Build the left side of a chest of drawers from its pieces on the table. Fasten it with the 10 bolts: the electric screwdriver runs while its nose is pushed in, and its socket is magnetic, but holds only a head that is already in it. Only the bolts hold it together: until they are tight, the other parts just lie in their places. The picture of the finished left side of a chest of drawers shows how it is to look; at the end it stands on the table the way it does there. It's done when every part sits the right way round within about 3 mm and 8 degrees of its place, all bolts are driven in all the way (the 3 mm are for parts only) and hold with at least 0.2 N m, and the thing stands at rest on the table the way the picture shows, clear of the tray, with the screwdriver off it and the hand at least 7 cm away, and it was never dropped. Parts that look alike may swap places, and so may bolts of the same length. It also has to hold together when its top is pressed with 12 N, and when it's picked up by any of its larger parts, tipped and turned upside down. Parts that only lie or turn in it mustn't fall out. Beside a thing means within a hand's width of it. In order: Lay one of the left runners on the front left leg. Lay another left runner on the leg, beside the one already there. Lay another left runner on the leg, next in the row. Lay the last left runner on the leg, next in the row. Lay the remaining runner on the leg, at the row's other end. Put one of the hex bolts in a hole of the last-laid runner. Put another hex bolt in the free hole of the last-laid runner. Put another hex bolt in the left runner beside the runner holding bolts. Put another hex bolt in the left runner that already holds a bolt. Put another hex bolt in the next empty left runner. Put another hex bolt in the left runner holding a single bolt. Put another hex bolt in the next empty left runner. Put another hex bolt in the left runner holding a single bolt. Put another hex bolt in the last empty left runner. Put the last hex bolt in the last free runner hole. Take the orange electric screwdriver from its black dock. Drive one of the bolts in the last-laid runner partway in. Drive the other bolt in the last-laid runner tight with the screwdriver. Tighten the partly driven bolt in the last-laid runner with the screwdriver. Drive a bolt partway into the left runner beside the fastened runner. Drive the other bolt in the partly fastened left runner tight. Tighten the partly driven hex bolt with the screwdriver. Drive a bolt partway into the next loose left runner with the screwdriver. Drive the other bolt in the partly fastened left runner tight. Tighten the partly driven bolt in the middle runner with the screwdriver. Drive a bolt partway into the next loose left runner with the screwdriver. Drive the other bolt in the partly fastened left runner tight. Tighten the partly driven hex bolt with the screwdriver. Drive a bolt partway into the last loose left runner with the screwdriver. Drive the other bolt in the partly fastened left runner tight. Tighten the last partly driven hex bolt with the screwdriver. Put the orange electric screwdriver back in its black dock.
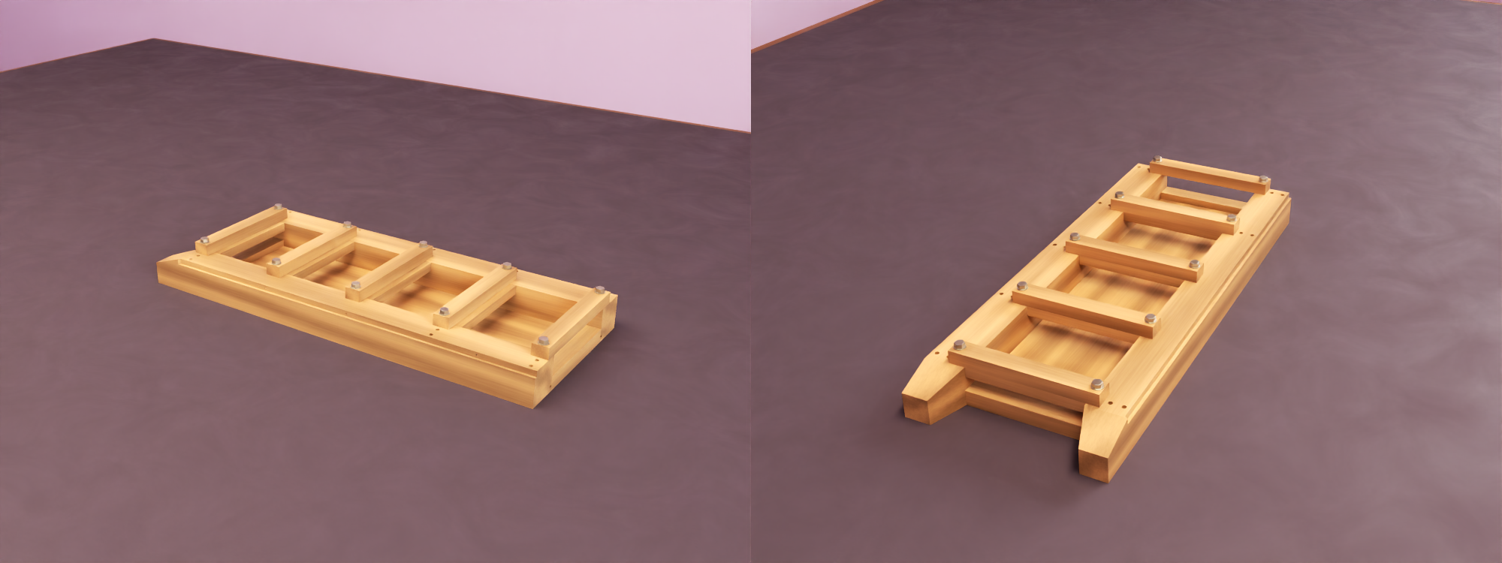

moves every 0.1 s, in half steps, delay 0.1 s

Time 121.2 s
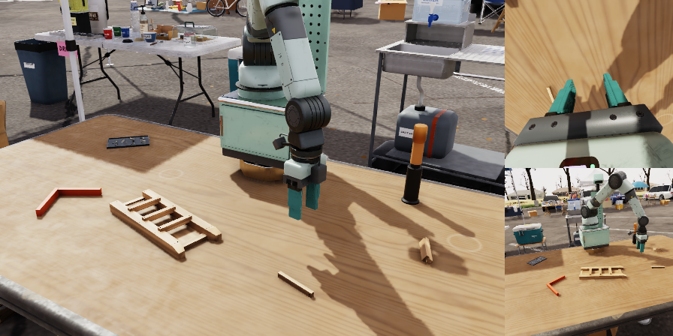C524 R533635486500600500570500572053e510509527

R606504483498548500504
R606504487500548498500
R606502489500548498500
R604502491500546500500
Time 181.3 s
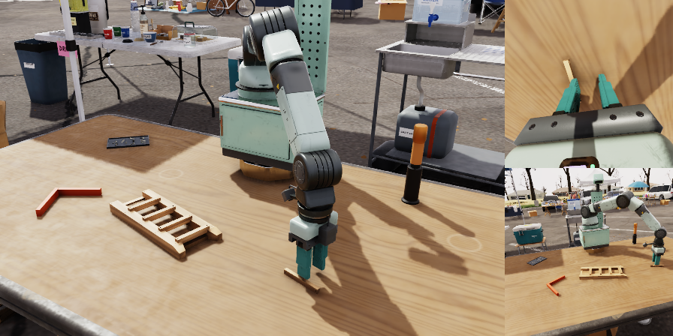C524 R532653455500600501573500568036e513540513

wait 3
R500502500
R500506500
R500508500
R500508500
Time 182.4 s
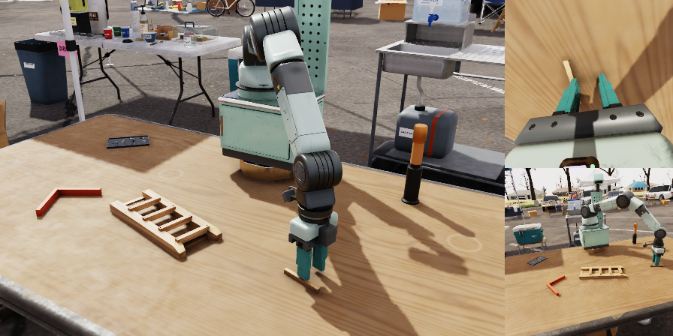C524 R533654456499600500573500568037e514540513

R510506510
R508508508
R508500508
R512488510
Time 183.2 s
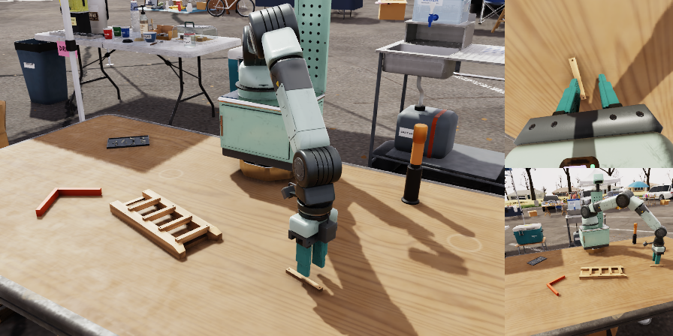C524 R531651454500600501573500568036e513539513

hold
R500500500
hold
Re510498500
hold
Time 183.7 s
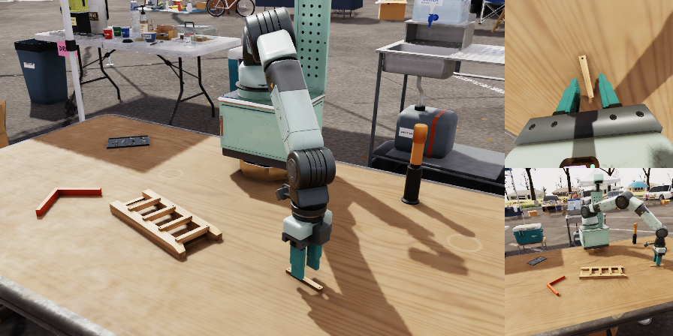C524 R529651452500600501573499568036e511541513

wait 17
R500500500500500500503
R498506500
R498516498500500500496
R496522496
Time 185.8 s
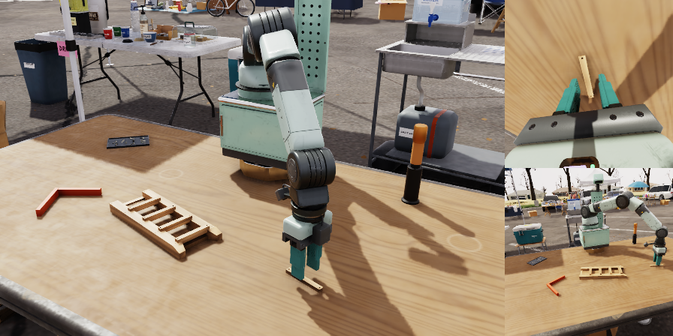C524 R529652452500600501573500568039e512541513

R498522496500500500469
R498516498
hold
hold
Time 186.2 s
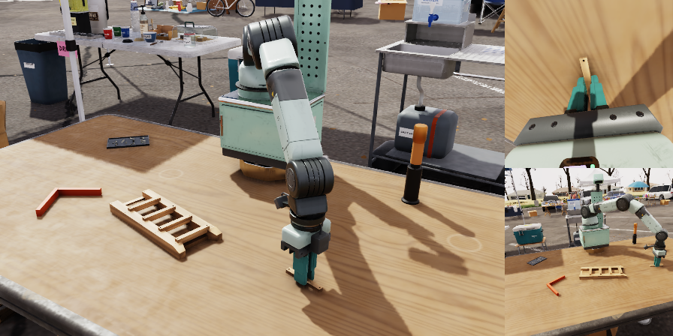C524 R529656452500600501573499568011e512545512

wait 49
R500494500
R498476502
R486456510498504500500
R466442522500510500500
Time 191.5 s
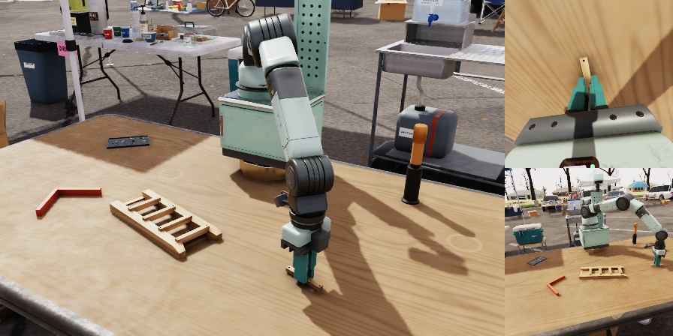C524 R528654452500600501573500568011e512543512

R442442533500518500500
R427458541500522500500
R415470547500524500500
R409476553502526500500
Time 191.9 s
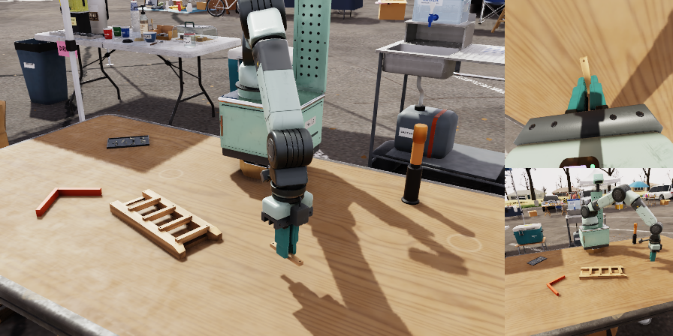C524 R517643459500600500581500559011e506528517

R407480555502528500500
R411482557500530500500
R419486557500530500500
R419492559502530500500
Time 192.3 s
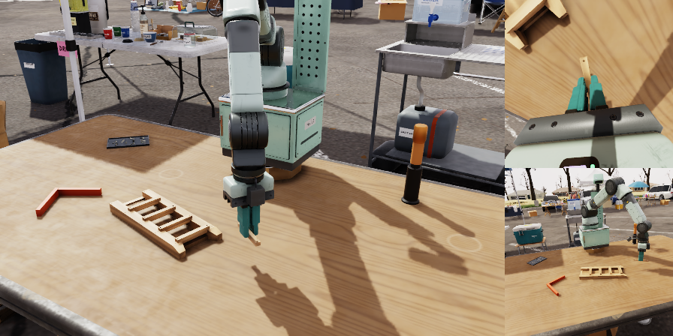C524 R498638470500600500591500541011e495517523

R417496563502530500500
R417500567500532500500
R419500571500532500500
R415498575500534500500
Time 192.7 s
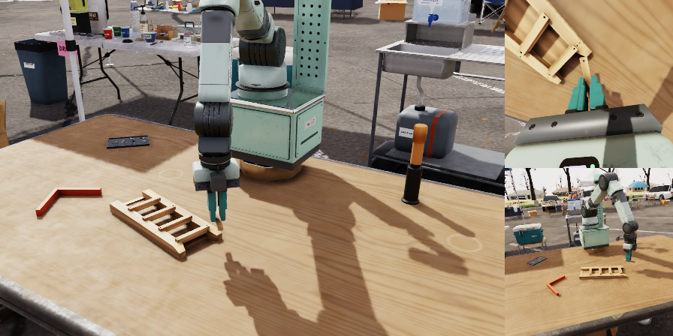C524 R480637484500600500598500519011e486511529

R417498575502536500500
R421498573502536500500
R423500573500536500500
R419502575500538500500
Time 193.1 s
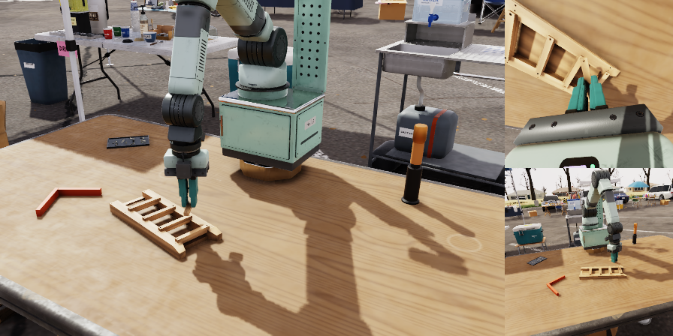C524 R462637500500600501600500492011e476506537

R419504575500538500500
R419504575500540500500
R417504571502540500500
R415506567502540500500
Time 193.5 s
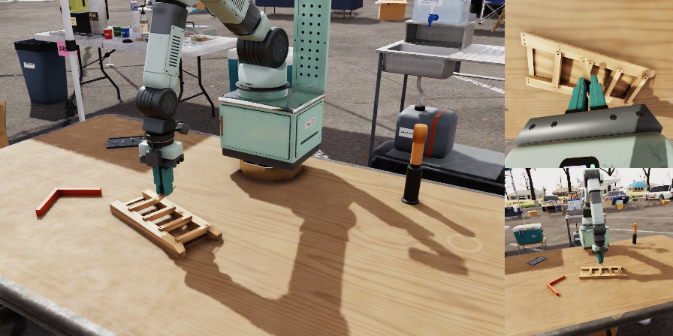C524 R445637516500600500593500463011e464505545

R419508565500538500500
R423512561500538500500
R433520551500532502500
R449532537500524502500
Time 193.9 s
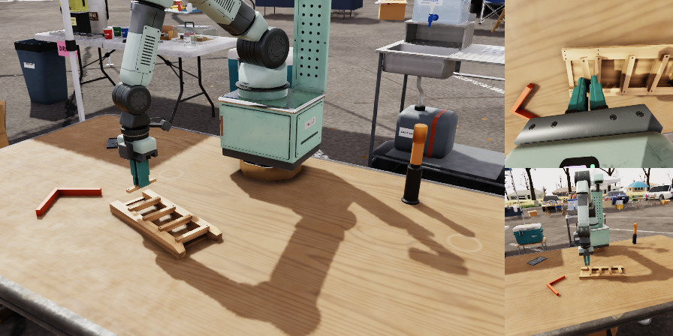C524 R427639530501600500578500438011e453507553

R466536522500516500500
R484532508
R494522500
R500512500
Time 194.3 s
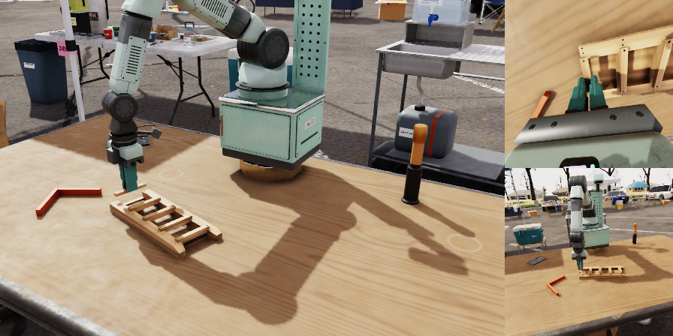C524 R419646536501600500570500428011e446513555

hold
hold
hold
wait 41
R500504500
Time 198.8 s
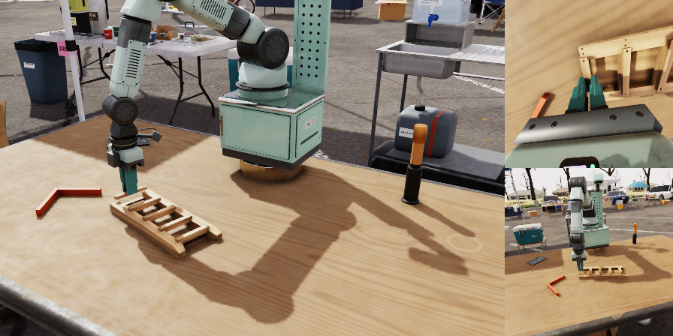C524 R419647536500600500570500429011e446514555

R500508500
R500510500
R500508500
R500506500
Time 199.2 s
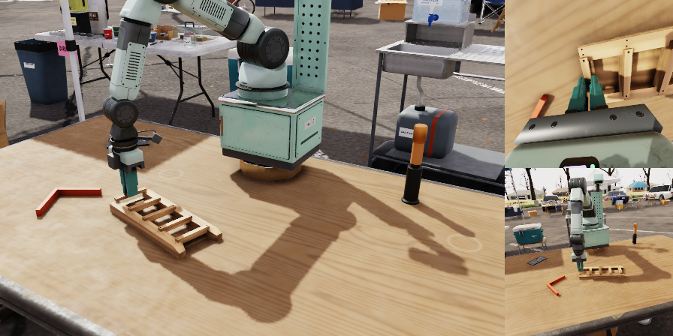C524 R419649536501600501570500429011e445515554

R500504498
R500504498
R500500500
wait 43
R498500500
hold
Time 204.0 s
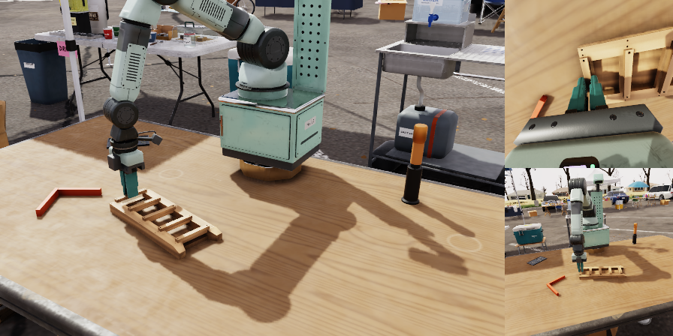C524 R419650536501600500570500429011e445516554

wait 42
R500500500500500500511
hold
hold
hold
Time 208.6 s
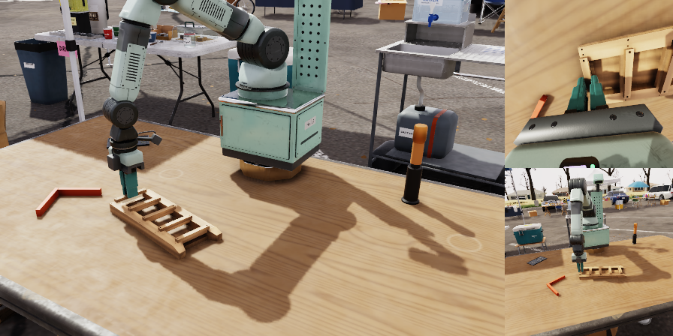C524 R419650536501600500570500429019e445516554

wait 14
R500498500500500500503
R500484500
R500466502500500500515
R492450522500502500500
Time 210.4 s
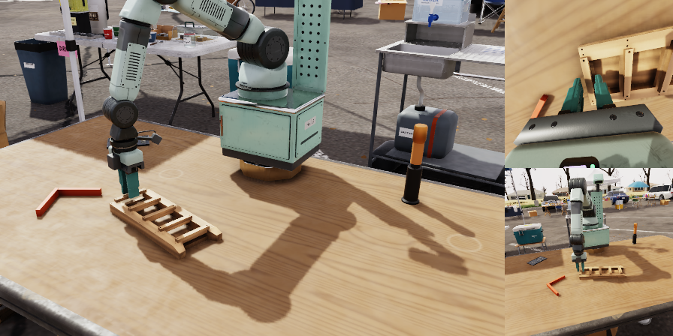C524 R419648536501600500570500429025e445515554

R485444548500506500507
R481456574500510500500
R479474596500512498506
R475486606500514498500
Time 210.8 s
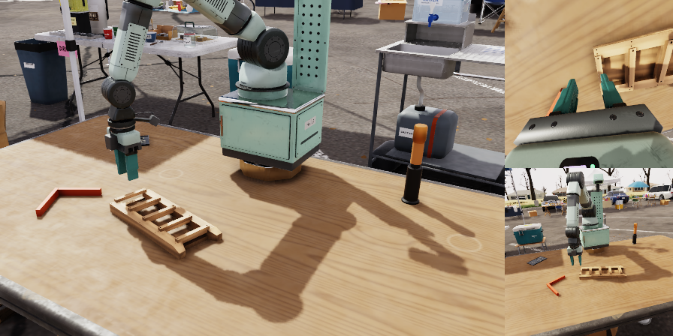C524 R416638545500600500567500426044e447505563

R473492608500514500506
R471494610502516500500
R475496608502516500507
R475498604500514500500
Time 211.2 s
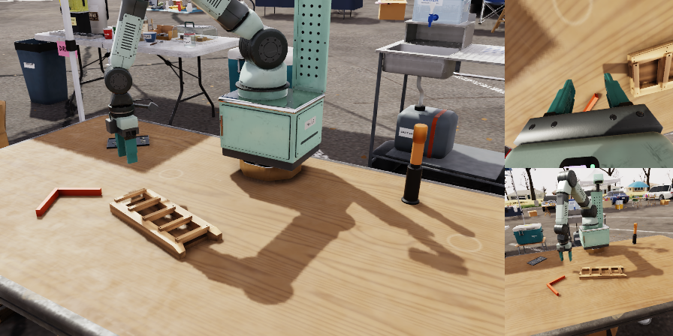C524 R410635569501600500558500419056e442502579

R471498602500514500506
R469500604500516500500
R471500602500516500506
R471500606502514500500
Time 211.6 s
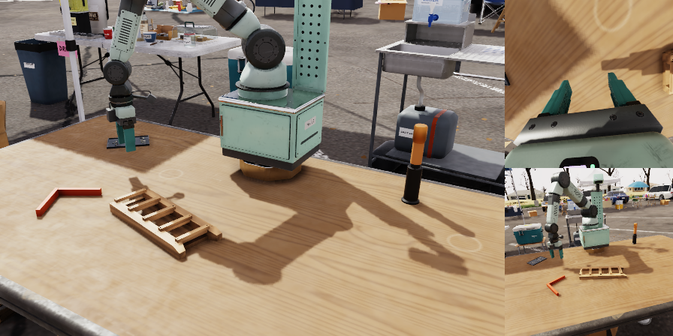C524 R404635591501600500549499413069e439502595

R471500606502514500505
R473502606500514500500
R475504604500512500505
R475508608500512500500
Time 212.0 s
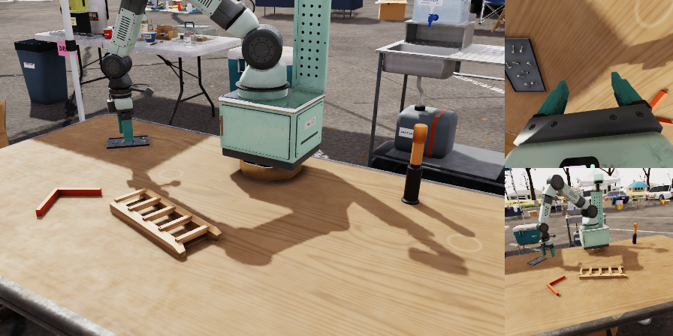C524 R398635614501600500539500408080e437505609

R475510608500512502505
R479512604500512500500
R483514602502512500503
R487518596502510500500
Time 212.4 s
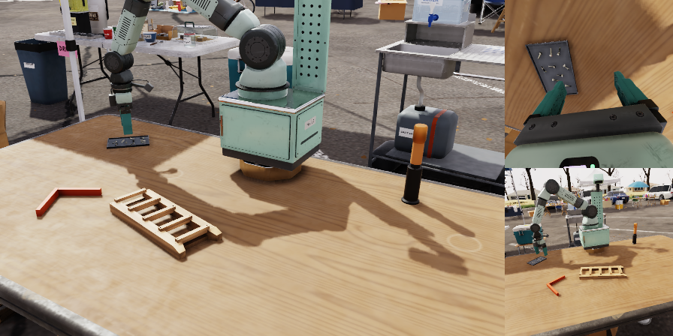C524 R393637637501600499531499405090e435510624

R491520578500508500500
R495520552500506502500
R498520532
R498512512
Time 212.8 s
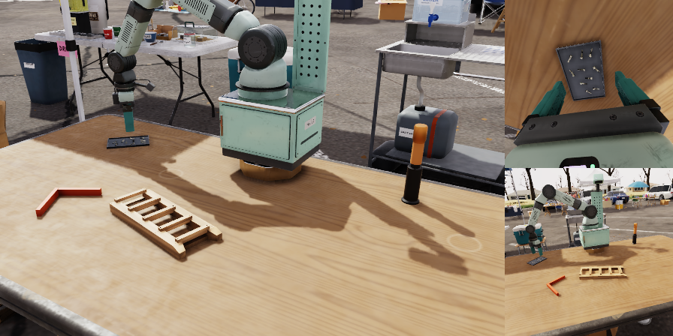C524 R391641654501600500525499403093e435517634

hold
R500500500
hold
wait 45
R500500498500498496496
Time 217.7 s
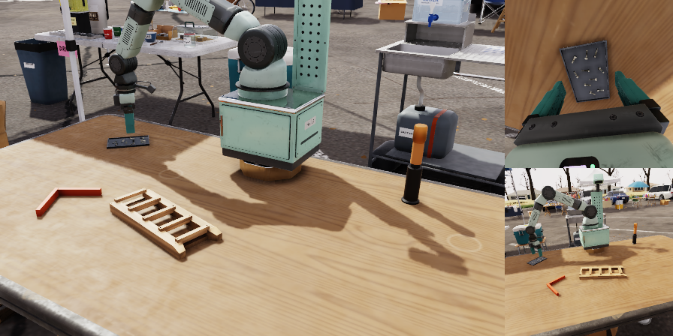C524 R391643656500600500524500403093e434519635

R500498496502488492500
R498498494506474486484
R498500492510462478500
R496502488512454472489
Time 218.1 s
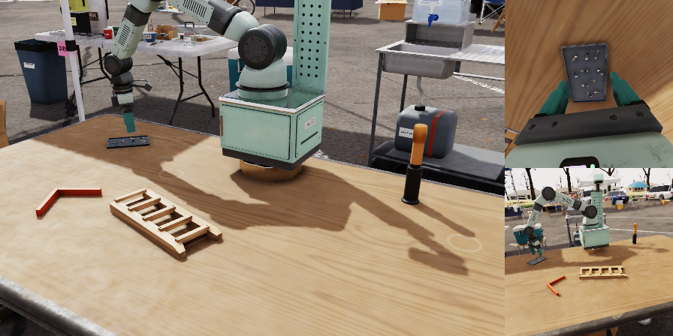C524 R390643655508600503537500407077e433520633

R494498486516450472500
R494498486520448474489
R494500486522448476500
R494502486524450478489
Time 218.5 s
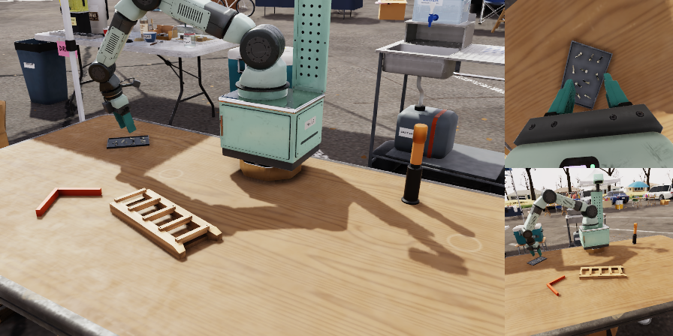C524 R389642652523595522569500428055e426525621

R494498484526450480500
R494498482526450482489
R494500482528452486500
R494502480530452490488
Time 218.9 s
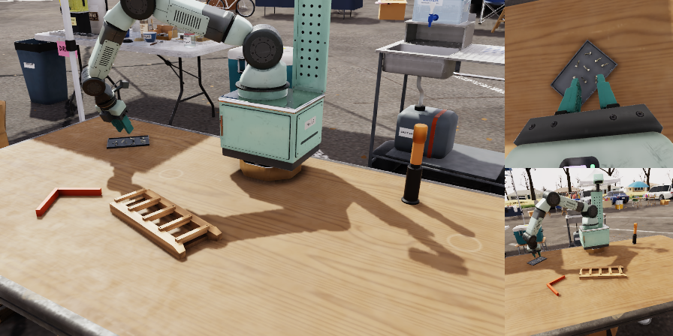C524 R388642648523585548591500458032e423528605

R494504478532448492500
R494508480530452494492
R494512482526458496500
R496518486522466498500
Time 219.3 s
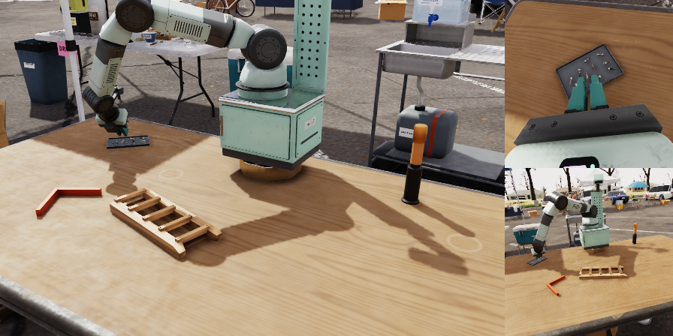C524 R387644644505570571600500494012e423533583

R498522492512480500500
R500522494506492500500
R502512498
hold
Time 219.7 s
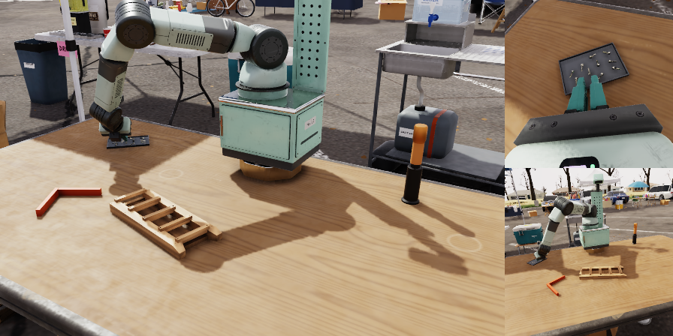C524 R386648643495564577600499506012e425542570

hold
R500500500
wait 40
R500502508
R498502520
R498504530
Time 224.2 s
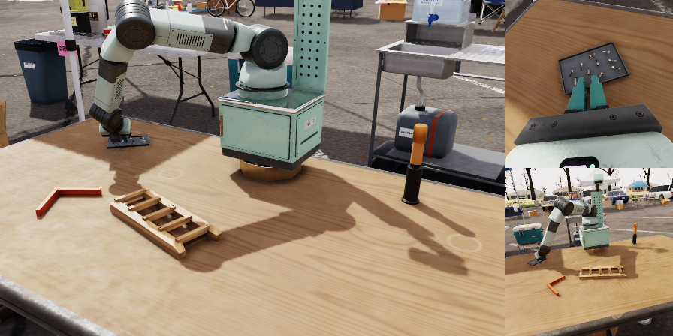C524 R387648643495564577600499506012e424542570

R498504536500498500500
R499508538
R500510534
R498514524
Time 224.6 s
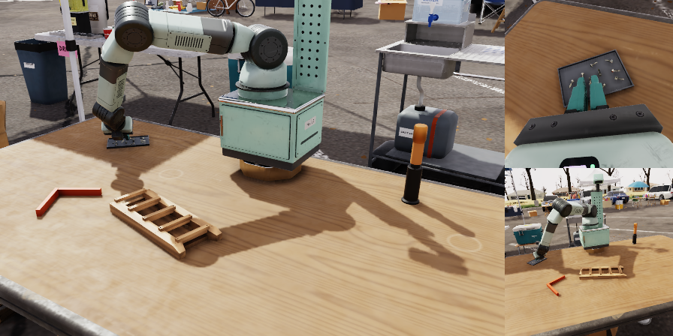C524 R386649650495564577600499507012e423544574

R500516512
R500512502
hold
hold
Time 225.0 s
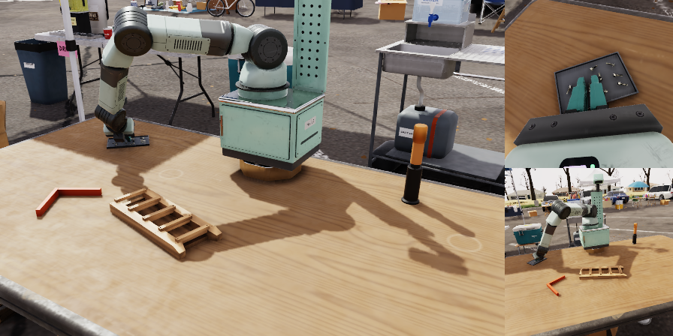C524 R386652654495564577600499507012e422547576

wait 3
R500502500
R500504500
R500508500
R500510500
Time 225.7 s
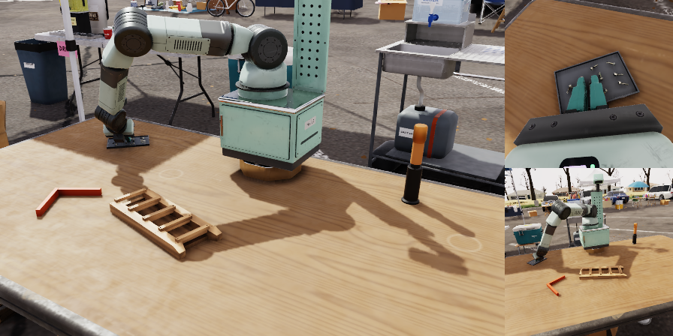C524 R386652654495564577600500507012e422548575

R500508500
R500500500
hold
hold
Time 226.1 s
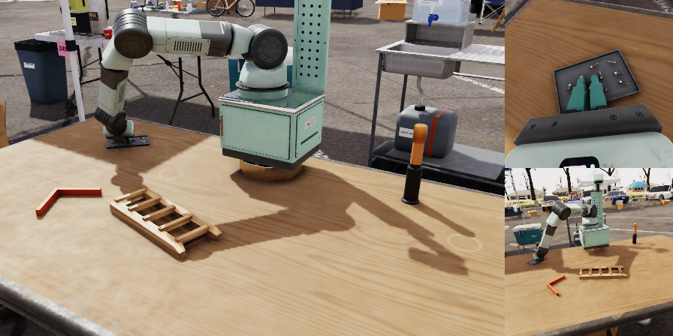C524 R386653654495564577600500507012e421549575

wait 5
R500502500500500500488
hold
hold
hold
hold
